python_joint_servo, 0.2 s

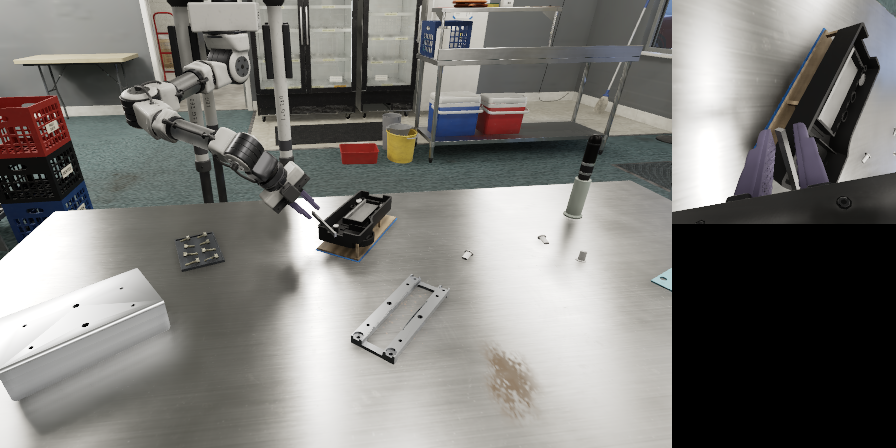R joints 37 81 -97 88 119 -64 21, 738 216 83, -23 61 -76, -26 71 65, 19. Torso joints 641. Base. Camera 1630 177 520, -88 10 -47, 12 99 -1
arm.servo_j([0.640, 1.416, -1.690, 1.544, 2.075, -1.115, 0.375])
arm.gripper.move(0.019)
torso.move(0.641)
base.move(0.000, 0.000, 0.000)

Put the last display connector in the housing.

arm.servo_j([0.537, 1.564, -1.755, 1.557, 1.967, -1.129, 0.536])
